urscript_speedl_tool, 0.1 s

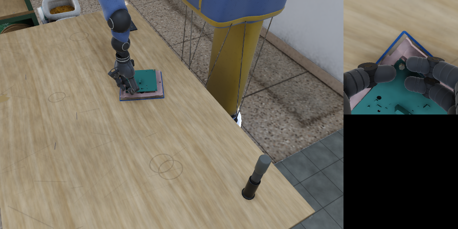R -202 893 947, 0 100 1, -69 0 73, 12, tips 0 -18 159, 15 16 160, -15 16 160. Base. Camera 1696, 1 75 66, 100 -1 0

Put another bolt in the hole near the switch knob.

speedl(in_tool([0.000, 0.001, -0.025, 0.00, 0.00, 0.00]), a=5)
rq_move(235)
set_thumb([0.000, 0.000, 0.000])
set_index([0.000, 0.000, 0.000])
set_middle([0.000, 0.000, 0.000])
set_base([0.000, 0.000, 0.00])
